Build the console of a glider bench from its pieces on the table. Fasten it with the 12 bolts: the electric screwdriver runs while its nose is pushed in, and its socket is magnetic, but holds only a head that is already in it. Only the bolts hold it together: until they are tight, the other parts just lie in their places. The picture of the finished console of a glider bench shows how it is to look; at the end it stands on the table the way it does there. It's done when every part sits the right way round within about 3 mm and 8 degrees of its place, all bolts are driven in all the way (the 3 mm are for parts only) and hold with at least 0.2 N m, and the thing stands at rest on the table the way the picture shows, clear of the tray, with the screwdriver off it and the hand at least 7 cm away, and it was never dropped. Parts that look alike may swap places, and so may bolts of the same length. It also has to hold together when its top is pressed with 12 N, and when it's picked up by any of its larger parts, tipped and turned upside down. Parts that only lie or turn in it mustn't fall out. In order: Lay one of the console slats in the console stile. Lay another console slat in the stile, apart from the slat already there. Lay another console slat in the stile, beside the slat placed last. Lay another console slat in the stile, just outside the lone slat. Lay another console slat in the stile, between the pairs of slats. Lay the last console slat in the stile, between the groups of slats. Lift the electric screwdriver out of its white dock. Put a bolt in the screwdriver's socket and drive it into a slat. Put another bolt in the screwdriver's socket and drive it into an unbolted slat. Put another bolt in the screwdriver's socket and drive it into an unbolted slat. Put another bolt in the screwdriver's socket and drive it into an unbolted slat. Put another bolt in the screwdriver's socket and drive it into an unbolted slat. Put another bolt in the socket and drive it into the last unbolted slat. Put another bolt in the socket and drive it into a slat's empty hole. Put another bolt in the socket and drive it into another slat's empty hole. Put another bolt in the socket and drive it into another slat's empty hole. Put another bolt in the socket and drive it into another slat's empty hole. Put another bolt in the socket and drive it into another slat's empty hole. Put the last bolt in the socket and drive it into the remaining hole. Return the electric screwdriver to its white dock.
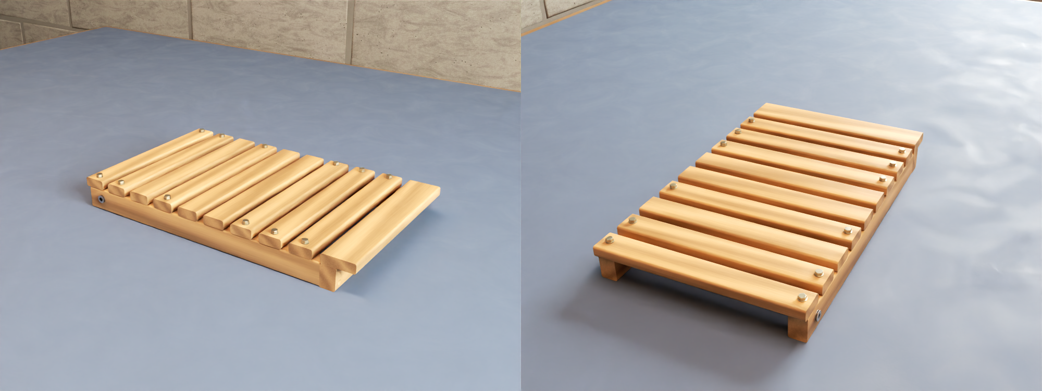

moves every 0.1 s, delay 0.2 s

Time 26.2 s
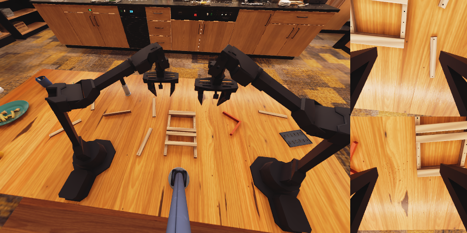C554 R537594340501600499401501511066 L484601362499600499401499512066

R501493499501500502500 L499492500501500498500
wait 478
R501492500
R502488499 L500488500
R503481499501500501500 L500482500501500499500
R508468495502500501500 L494469498501500498500
R515456490502500502500 L487457493502500497500
R524455492502503502500 L483461481502501497500
R534461497502508502500 L484473467502503497500
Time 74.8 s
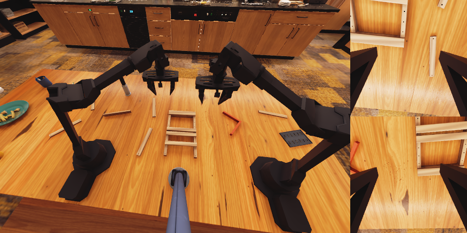C554 R538590339501600499401501511066 L483598361498600499401499512066

R541474513502516503500 L487490453502505497500
R543489532503523504500 L492511444502507497500
R542507545502528503500 L492525442501507497500
R540520551501529502500 L490531444501507497474
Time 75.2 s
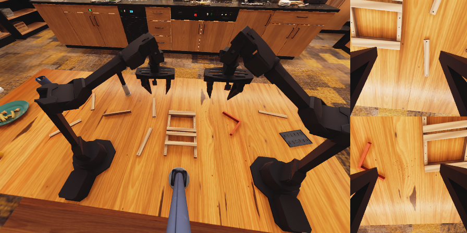C554 R545581338502600499401502517066 L479592354498600499401498513066

R540526551501529501500 L484535447501507498500
R540530550501528501474 L480537448501507498500
R542532549501527501500 L477539451501506498500
R544533547500527501500 L475540455501506498500
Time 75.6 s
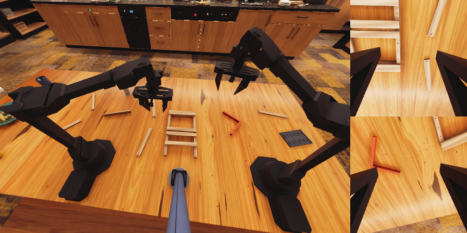C554 R558588354501600498411502546066 L477604337498600499402498521054

R547532543500527501500 L472541460501505498500
R549530539500527501500 L468542463501506498500
R551531535501526501500 L466542466501505497500
R553532533501526501500 L464542468501506497500
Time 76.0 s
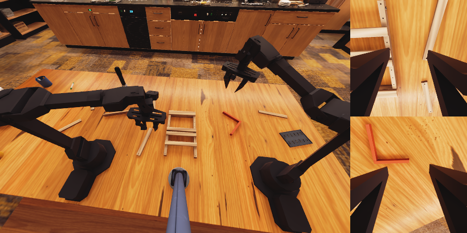C554 R572598369500600498430502571040 L469618322496600499404497528040

R555533529501526501500 L462543472501505498500
R557533526501526500500 L460544475501505498500
R559533521501526500500 L464544484500504499500
R559534518501526500500 L473544493500503499500
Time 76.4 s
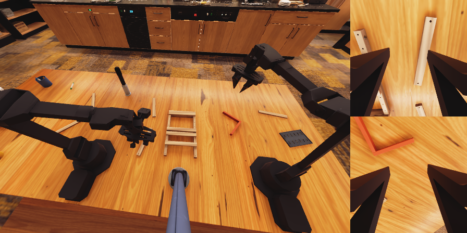C554 R589609380499600498453501588040 L458633311497600500406497533040

R560535514501526500500 L486537504500502499500
R561535512501526500500 L498527511500501498500
R561535508501525500500 L504518515
R561534505501525500500 L506512515
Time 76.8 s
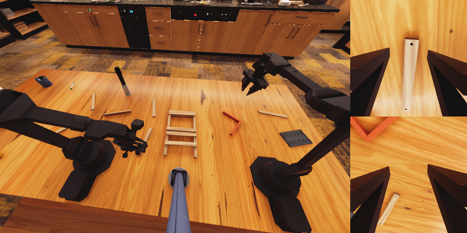C554 R607621386499600498481502598040 L448648307496600500407496537040

R562534500501525500500 L504508511
R562533495501524500500 L503505508500500499500
R557535492501521500500 L502503506
R549536491501516500500
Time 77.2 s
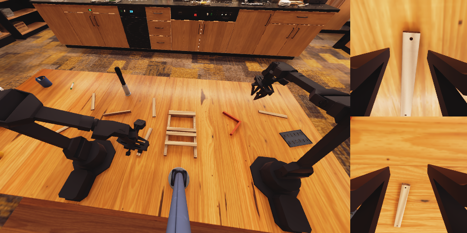C554 R627633387498600498509502600040 L449653312497600500407497537040

R538534491501511500500 L501501503
R528529493
R521521494 L500500501
R516514496 L499500500
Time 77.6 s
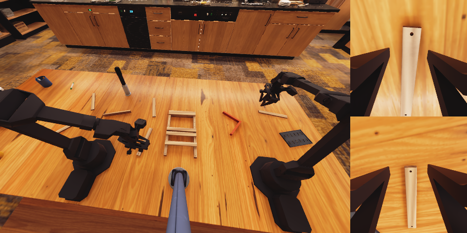C554 R643644384498600499529502596040 L449654313497600500407498537040

R512508497
R509505498
R507503499 L500499500
R505502499
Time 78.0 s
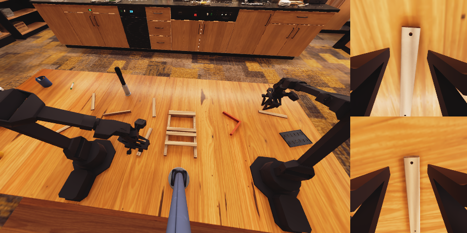C554 R649651382498600499531502595040 L449654313497600500407497537040

hold
hold
R501496502502500500500
R501492503503500500500
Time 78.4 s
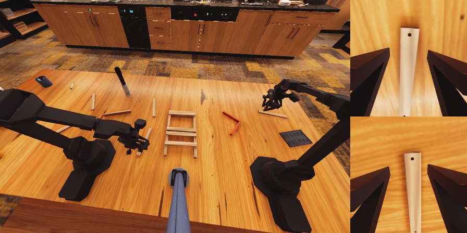C554 R651652381498600499531502595040 L448654313497600500407497537040

R501491504
R501491503503500499500
hold
hold
hold
R501490503
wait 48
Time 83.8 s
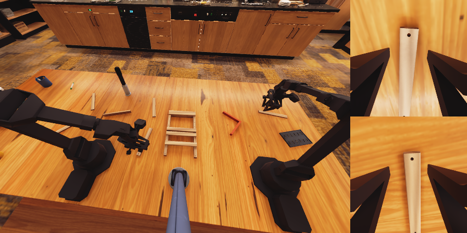C554 R651652381498600499530501595040 L448654313497600500407497537040

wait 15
L502498501500500499491
L505501507
L509505514
L511508520
L514508522500499498500
L513507521
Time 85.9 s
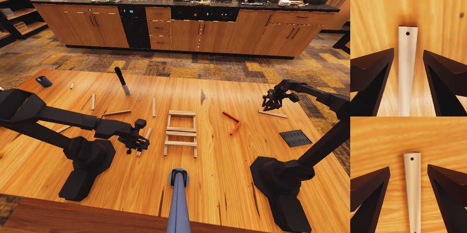C554 R651652381498600499530501595040 L448655314496600500407496538031

L512506520
L511505517
L510504516500500497500
L509503513
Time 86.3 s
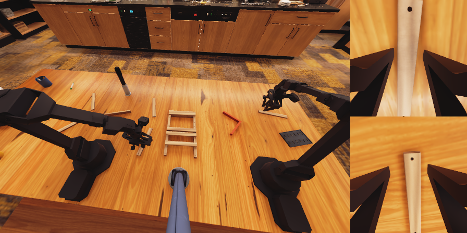C554 R651652381498600499530501595040 L450659320496600499407496537031

L508501511
L507500509
L507499507
hold
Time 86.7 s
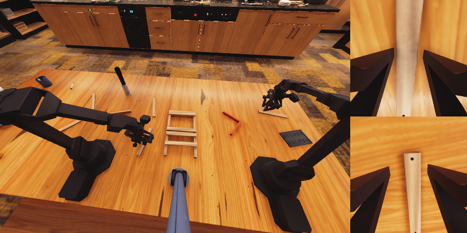C554 R651652381498600499530501595040 L451661324496600499407497537031

L507498503501499498489
L506497502
L505496502
L504496501501500498495
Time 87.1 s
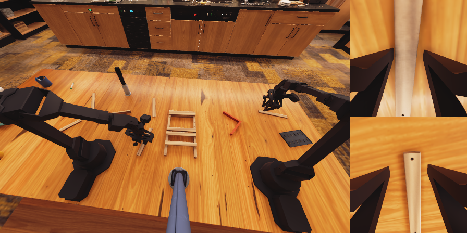C554 R651652381498600499530501595040 L451661325496600499407497537029

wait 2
L504495501
L505488502
L506478502501500497500
L507465502
L509455502
